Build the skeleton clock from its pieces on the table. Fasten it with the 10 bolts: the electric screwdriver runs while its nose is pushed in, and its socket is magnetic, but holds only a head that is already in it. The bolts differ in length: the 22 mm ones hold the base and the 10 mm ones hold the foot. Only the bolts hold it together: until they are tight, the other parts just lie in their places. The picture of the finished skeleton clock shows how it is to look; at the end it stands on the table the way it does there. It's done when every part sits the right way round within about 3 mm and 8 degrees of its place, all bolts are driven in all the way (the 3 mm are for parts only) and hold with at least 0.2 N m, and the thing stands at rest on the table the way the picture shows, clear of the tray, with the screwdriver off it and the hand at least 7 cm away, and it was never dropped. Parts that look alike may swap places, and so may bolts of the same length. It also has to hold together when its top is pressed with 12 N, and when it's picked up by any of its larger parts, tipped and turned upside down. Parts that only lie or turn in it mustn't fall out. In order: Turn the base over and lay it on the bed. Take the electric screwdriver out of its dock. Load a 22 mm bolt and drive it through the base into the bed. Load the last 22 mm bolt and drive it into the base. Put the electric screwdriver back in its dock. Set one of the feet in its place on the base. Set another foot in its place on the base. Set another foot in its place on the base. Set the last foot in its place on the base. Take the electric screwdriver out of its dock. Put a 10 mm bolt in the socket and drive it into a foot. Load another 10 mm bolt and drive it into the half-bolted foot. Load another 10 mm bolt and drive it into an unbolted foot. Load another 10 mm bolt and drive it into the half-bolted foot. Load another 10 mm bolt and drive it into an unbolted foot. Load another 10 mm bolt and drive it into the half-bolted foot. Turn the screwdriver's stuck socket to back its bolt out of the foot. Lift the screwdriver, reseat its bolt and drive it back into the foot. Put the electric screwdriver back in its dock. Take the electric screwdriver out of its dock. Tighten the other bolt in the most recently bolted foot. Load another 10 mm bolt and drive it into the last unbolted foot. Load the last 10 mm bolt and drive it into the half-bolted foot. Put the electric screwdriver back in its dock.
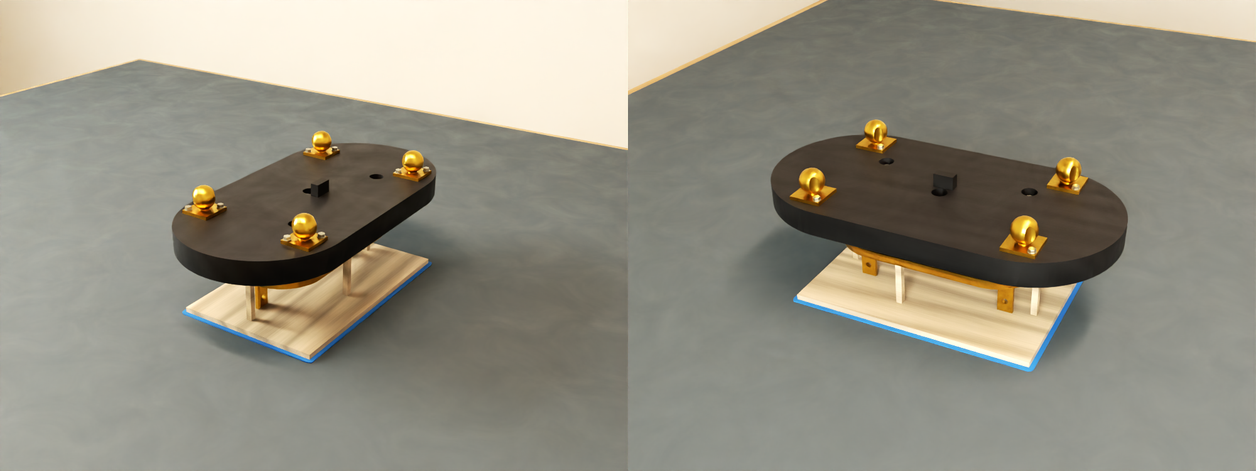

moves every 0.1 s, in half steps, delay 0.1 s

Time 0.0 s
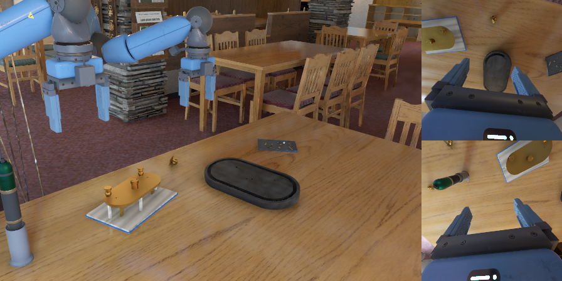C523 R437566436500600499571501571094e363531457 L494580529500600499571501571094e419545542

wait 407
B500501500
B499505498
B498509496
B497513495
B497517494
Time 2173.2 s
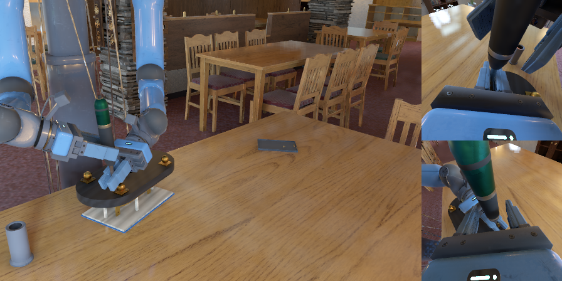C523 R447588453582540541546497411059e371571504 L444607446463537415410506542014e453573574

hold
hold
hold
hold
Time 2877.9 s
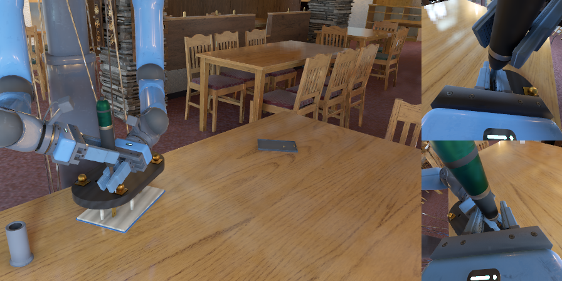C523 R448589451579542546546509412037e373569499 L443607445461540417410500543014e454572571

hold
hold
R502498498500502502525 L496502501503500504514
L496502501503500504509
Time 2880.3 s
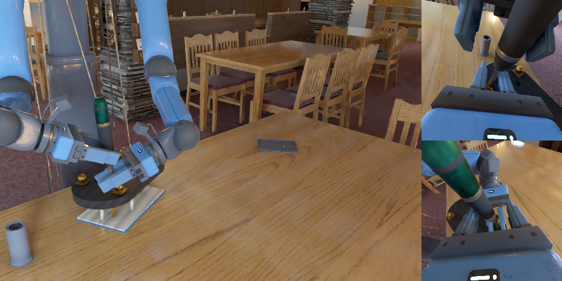C523 R448588452580541544546505411062e373570501 L439607449416538461456496590023e465562545

hold
hold
L500500500500500500500
L500500500
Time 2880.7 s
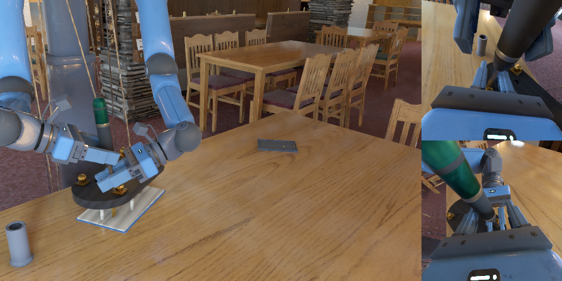C523 R448588452580541544546505411062e373570501 L439607449415539465460495592023e466559541

L500500500
hold
hold
hold
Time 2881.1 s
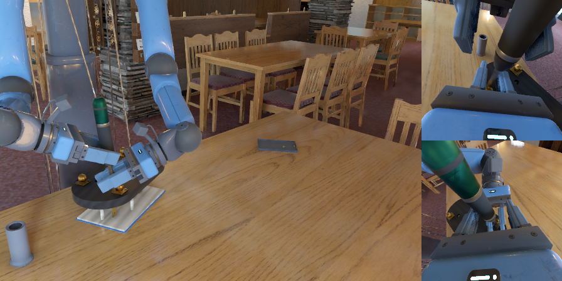C523 R448588452580541544546505411062e373570501 L439607449415539465460495592023e466559541

hold
hold
hold
hold
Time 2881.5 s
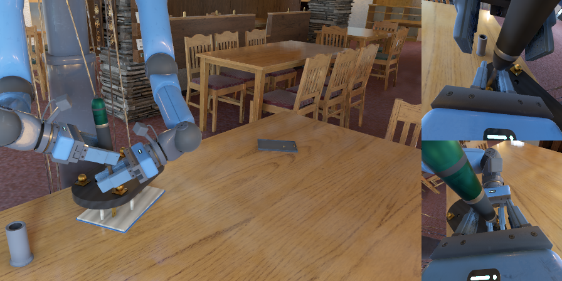C523 R448588452580541544546505411062e373570501 L439607449415539465460495592023e466559541

hold
hold
hold
hold
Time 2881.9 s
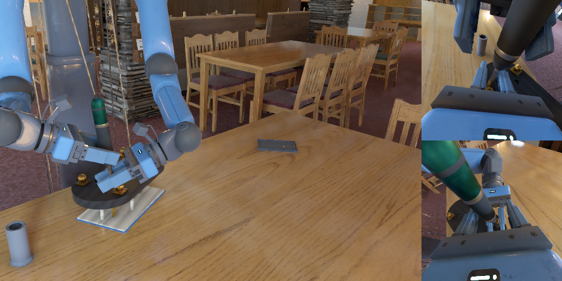C523 R448588452580541544546505411062e373570501 L439607449415539465460495592023e466559541

hold
hold
hold
hold
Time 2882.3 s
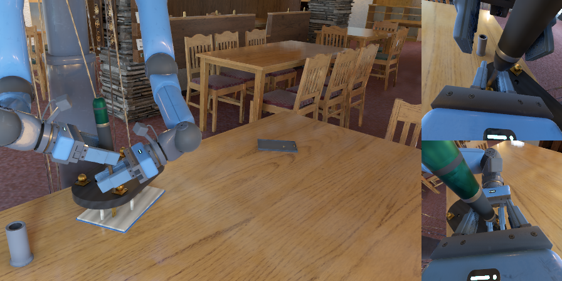C523 R448588452580541544546505411062e373570501 L439607449415539465460495592023e466559541

hold
hold
hold
hold
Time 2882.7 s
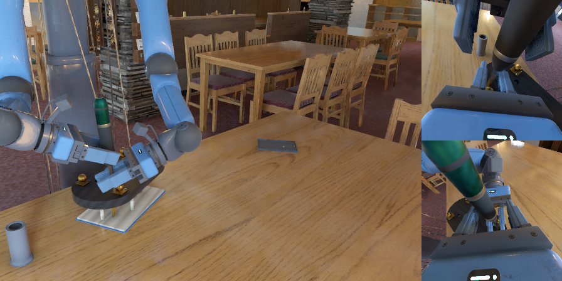C523 R448588452580541544546505411062e373570501 L439607449415539465460495592023e466559541

hold
hold
hold
hold
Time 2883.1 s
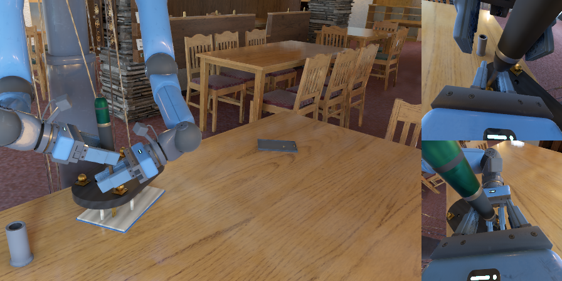C523 R448588452580541544546505411062e373570501 L439607449415539465460495592023e466559541

hold
hold
hold
hold
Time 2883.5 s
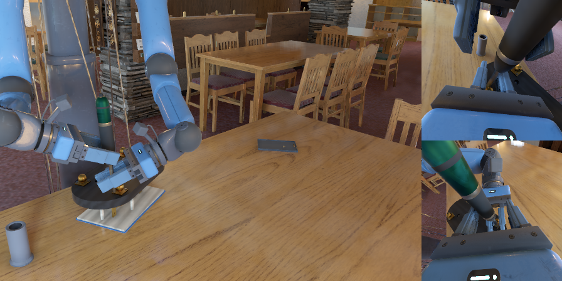C523 R448588452580541544546505411062e373570501 L439607449415539465460495592023e466559541

hold
R500500500500500500487 L500500500500500500503
R498500500500500498500 L500500500500500500503
R496500501499500496475 L500498500500500500503
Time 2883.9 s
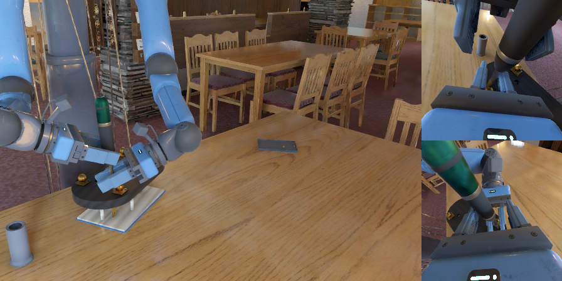C523 R448588452580541544546505411062e373570501 L439607449415539465460495592023e466559541

L500498500500500500503
R496500501499500496500 L500500502500500500496
L500500502500500500474
L500500500
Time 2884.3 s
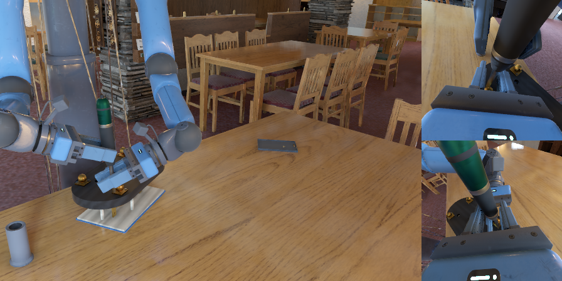C523 R447588452581539544546504411038e372570502 L439607449415539465460495592019e466559541

hold
hold
hold
hold
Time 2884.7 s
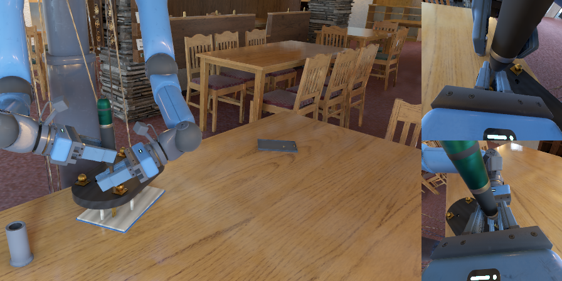C523 R447589452581539544546504411037e372570502 L439607449415539465461497592015e466559542

hold
R504498497503500504500 L498500498505496503500
R507500495505500507500 L497500496505488503500
R507500495505500505500 L497500496505486503500
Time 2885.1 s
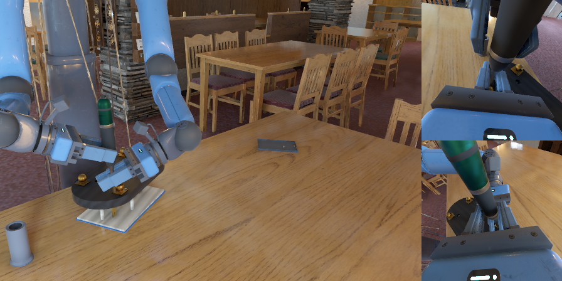C523 R447588452581540544546506411038e372570501 L439607449416538462458498591014e466560543

R503500495503500504500 L497500496506484501500
L498500498507484503500
R503498495500502502500 L500500498505484503500
R505498495501502504500 L500502498505484503500
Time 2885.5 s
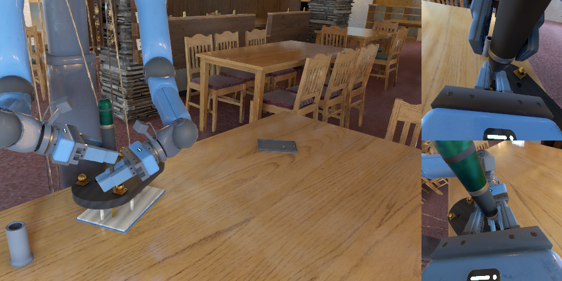C523 R448589452579541545546509412039e373569500 L440607448421538453448497585014e464563548

R507496495499502504500 L500502498505482503500
R508498497499500506500 L500502498505484503500
R508498497499500506500 L500502498507484503500
R505496495500502502500 L500502498507484503500
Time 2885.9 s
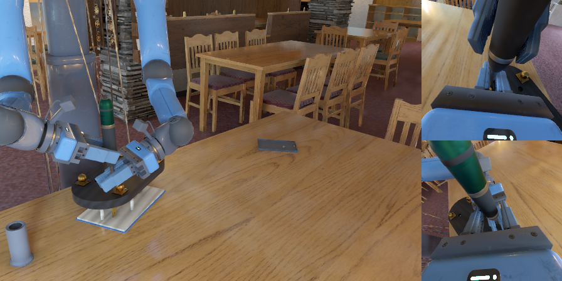C523 R448589452577544546546510412039e374569499 L440607447427538443438498578014e461566554

R501496494 L500502500504484501500
R499496492499502496500 L500502500505484503500
R499498492501502494500 L500500500505484503500
R501498494502502498500 L502502500503482504500
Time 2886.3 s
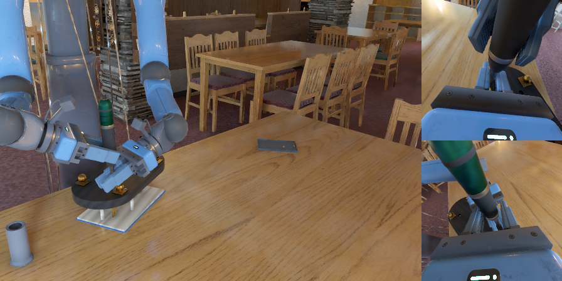C523 R448589452578543545546509412039e374569499 L441607446435539435429497570014e459568559

R503498495501502504500 L502502500503484506500
R507498495499502506500 L504502499505484505500
R509498495499502506500 L504502499505484503500
R507498495500502502500 L502502500505484503500
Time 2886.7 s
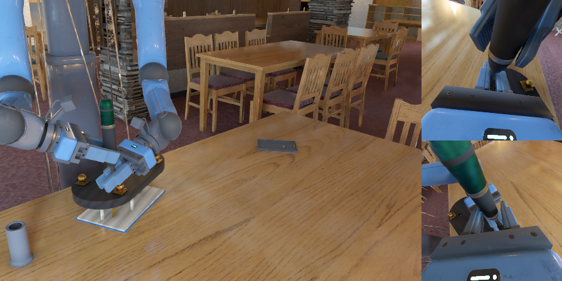C523 R448589452577545545546511412039e374569499 L442607445443538427421498561014e457570564

R503496495500502498500 L502502500505484503500
R501496496499502496500 L502504500505484503500
R499496494501502496500 L504504499503484506500
R501496496 L504504499505484505500
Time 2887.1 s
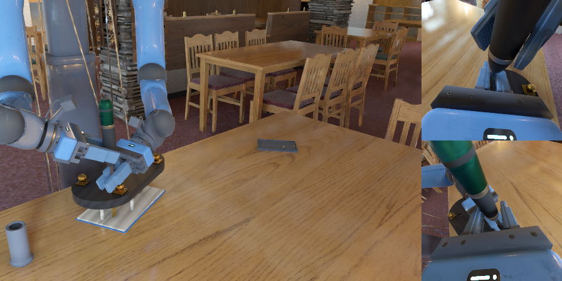C523 R448589452578544545546510412039e374569499 L442607445452539421414498551014e455571568

R506496497500502502500 L506502499505482503500
R508498497 L504502501503486506500
hold
hold
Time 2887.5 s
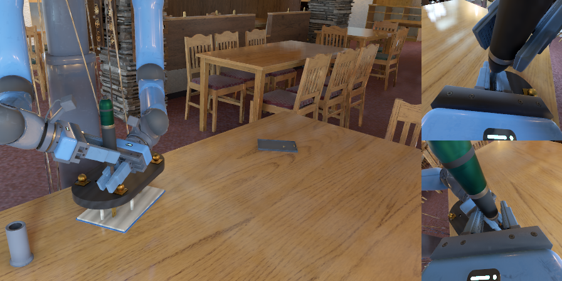C523 R448589452578544545546510412039e374569499 L443607444460539417409498542014e454572571

hold
hold
hold
R505498495498502502500
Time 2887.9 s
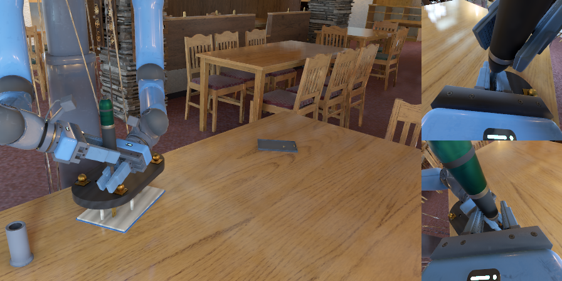C523 R448589452578544545546510412039e374569499 L443607444461538416409498542014e454572571

R503498495498500502523 L501502504505502505514
L501502504503500506509
R505498495500502500500 L500502502503500506500
hold
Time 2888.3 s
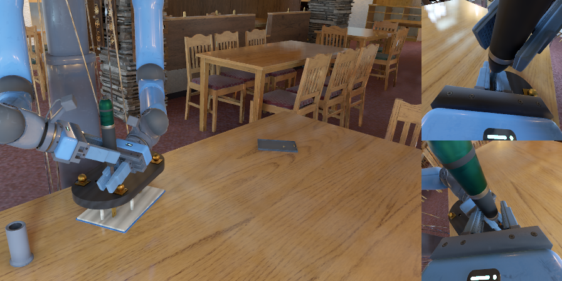C523 R448589452577544546546510412039e374569499 L443607444461539417409498542014e454572571

R504498497
hold
hold
R498500502500500498500
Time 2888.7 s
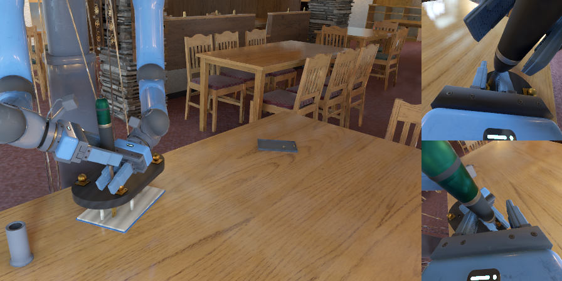C523 R449588451578544545545510411062e374569499 L443607445460539417409495542023e454572571

R496500503499500496500 L498498502500504500500
R496502503497500496500 L496500503500516500500
R496502503497500496500 L492500503500526502500
R496502503497500496500 L492500503500532502500
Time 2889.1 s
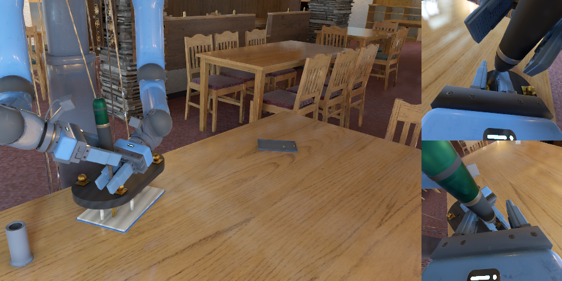C523 R448589452579543544546508411062e373569500 L442607445453539421413495549023e455572569

L493500505500534502500
R498500500500500498500 L493498505500532502500
L493498507500532500500
L493498507500532500500
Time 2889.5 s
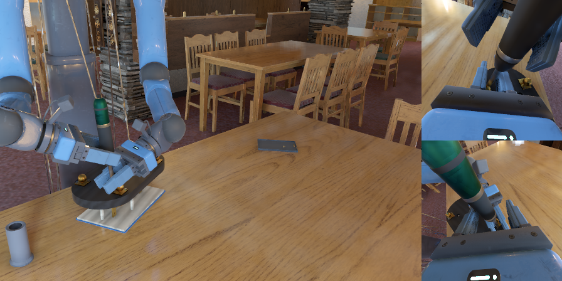C523 R448589452579542544546506411062e373569501 L441607446435538434428494569023e458569561

L493500509502532502500
L493500509502532502500
L495500507500532500500
L497500507500532500500
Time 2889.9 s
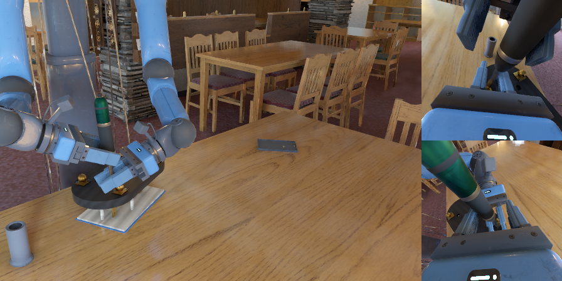C523 R448589452579542544546506411062e373570501 L439607448421538452446494584023e463565551

L497498507502528502500
L499498504502516500500
hold
L498500502500500500500
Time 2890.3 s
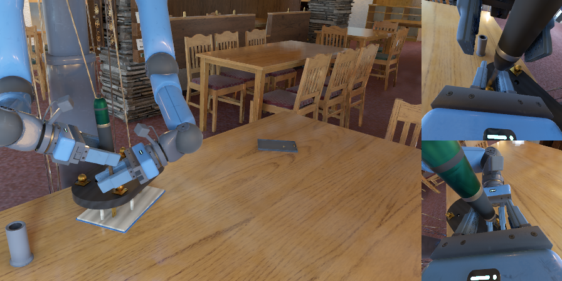C523 R448589452579542544546506411062e373569501 L439607449414538466461494592023e466558540

hold
hold
hold
hold
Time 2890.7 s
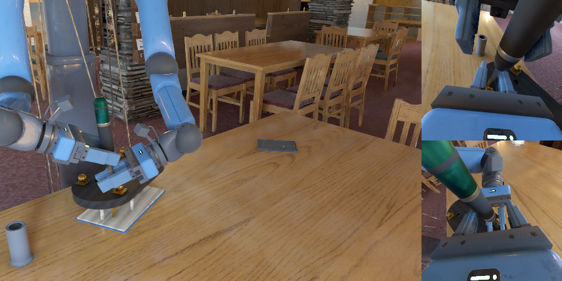C523 R448589452579542544546506411062e373569501 L439607449414537466461493592023e466558541

hold
L500498500
hold
hold
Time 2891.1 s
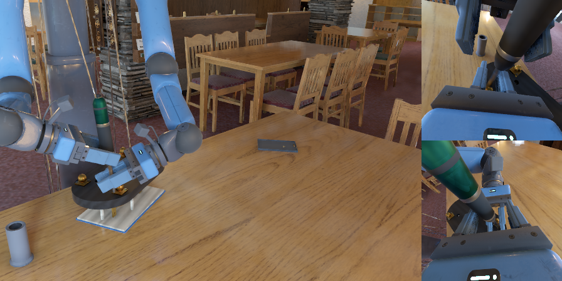C523 R448589452579542544546506411062e373569501 L439607449414537466460493592023e466558541

hold
hold
hold
hold
